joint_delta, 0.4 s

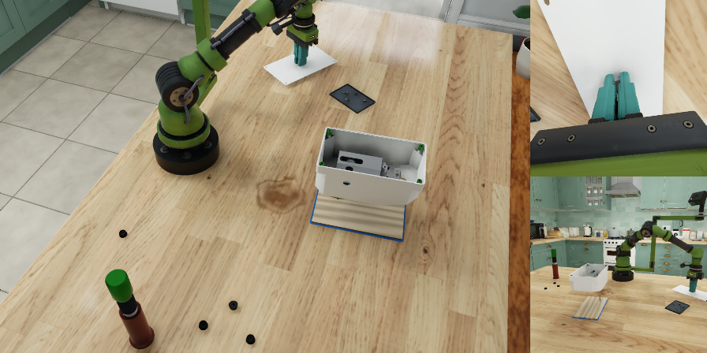R joints -41 55 48 84 -64 72 22, 170 468 28, 0 0 -100, -83 56 0, 7. Camera 497 -789 904, -22 63 -74, 94 34 0

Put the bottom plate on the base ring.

R576425542554524533496493
